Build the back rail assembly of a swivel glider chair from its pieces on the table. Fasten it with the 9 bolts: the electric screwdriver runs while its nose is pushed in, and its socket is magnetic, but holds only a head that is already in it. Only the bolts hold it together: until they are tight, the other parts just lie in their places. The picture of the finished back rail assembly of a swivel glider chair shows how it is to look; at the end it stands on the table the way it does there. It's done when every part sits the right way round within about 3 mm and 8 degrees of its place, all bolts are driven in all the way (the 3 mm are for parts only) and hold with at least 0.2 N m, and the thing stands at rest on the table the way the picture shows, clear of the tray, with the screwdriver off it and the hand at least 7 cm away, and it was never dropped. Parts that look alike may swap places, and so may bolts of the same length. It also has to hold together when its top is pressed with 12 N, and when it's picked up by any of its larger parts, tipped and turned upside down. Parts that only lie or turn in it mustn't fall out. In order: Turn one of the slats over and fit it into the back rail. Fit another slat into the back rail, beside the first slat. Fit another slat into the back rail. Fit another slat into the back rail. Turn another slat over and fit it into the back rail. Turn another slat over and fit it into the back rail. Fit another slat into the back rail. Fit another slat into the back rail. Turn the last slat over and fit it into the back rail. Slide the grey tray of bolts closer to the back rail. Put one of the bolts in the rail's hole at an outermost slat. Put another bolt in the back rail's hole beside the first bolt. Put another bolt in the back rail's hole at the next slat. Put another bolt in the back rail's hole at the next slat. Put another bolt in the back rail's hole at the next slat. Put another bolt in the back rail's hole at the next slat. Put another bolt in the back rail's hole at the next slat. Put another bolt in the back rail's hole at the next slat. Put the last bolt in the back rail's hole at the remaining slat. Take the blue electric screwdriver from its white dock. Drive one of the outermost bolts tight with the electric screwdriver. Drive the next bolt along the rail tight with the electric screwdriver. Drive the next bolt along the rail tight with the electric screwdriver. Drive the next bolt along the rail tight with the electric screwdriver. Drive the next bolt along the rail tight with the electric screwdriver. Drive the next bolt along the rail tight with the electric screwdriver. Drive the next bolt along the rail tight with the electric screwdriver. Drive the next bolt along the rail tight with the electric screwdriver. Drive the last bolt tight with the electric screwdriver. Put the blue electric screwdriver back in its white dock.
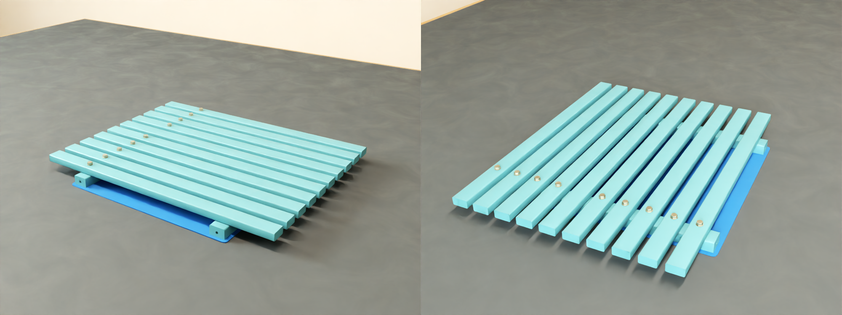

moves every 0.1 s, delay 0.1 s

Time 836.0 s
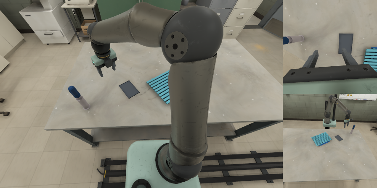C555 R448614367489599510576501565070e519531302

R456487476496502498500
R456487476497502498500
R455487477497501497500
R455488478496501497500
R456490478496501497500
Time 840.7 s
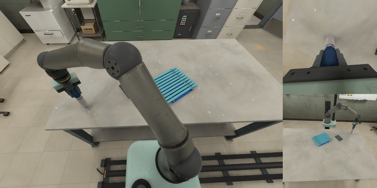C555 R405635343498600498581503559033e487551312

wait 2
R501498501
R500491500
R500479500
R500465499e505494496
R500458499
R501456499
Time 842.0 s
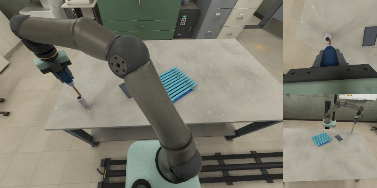C555 R410603346498600498582502557033e492545308

R545503526500508499500
R546502524500508499500
R546501525500507500500
R547501526500507500500
R547503526500508500500
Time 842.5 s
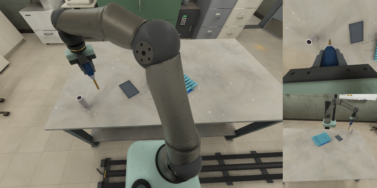C555 R434605360499600498590502545033e507537307

R546504526500508500500
R546503527500507499500
R546503528500508499500
R546503526500508500500
R546503526500508500500e519498504
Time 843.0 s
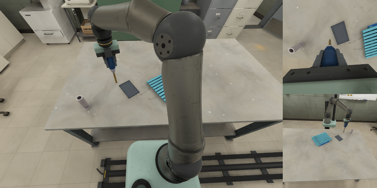C555 R460607375499600498595502531033e518534307

R544503526501507500500
R543505526500507500500
R544503525500508500500
R545502525500508499500
R546502526500507499500
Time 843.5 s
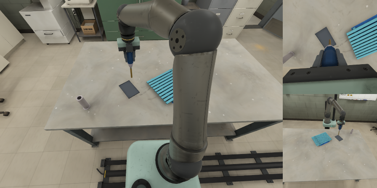C555 R485610389498600499599502516033e526534310

R546502526500507500500
R547503526500508500500
R546503525501508500500
R544504525501508500500
R544503525500508500500
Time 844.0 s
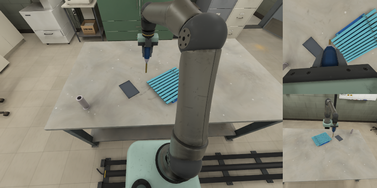C555 R510612403498600499600502502033e534538316

R545504525500507500500
R546505525500507500500
R545503524500508500500
R545503524500508499500
R546503524501508499500
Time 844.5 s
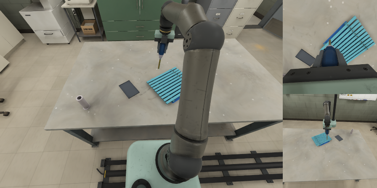C555 R535614417498600499599502487033e541546326

R546503525501507500500
R546502526500507500500
R542505523500507500500
R532514518500506500500
R521520512
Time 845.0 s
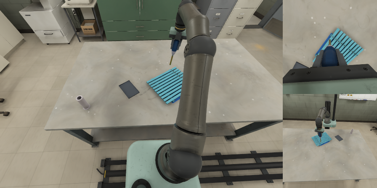C555 R559617430498600499597502474033e550561339

R509520507501501500500
R502513501
R499505499
hold
R500499500
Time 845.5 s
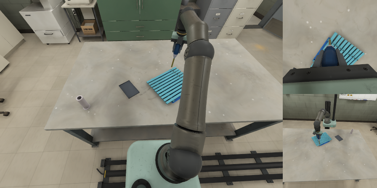C555 R563625432498600500596502472033e552567342

hold
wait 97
R496501498
R493504496
R494507496
R498507498
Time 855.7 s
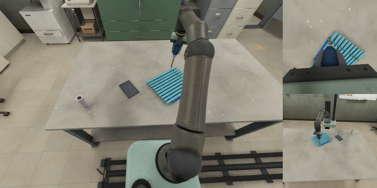C555 R561626432498600500596502472033e552565341

R500506499
R501504498
R501501497
R501499497
hold
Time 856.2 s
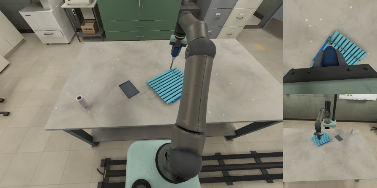C555 R561629430498600500596502472033e552564340

hold
R501499500
hold
hold
R500498500
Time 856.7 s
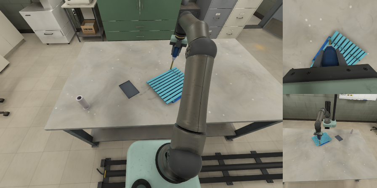C555 R561629430498600500596502472033e552563340

R499495500
R499493501
R500491503
R502492503
R504493503
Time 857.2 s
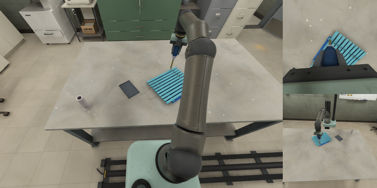C555 R561627431498600500596502472033e552564340

R505495503
R504497502
hold
hold
hold
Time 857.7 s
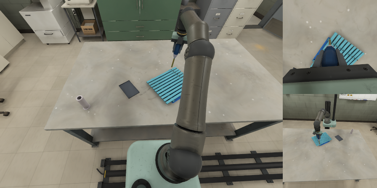C555 R563625432498600500596502472033e552566342

hold
hold
hold
hold
hold
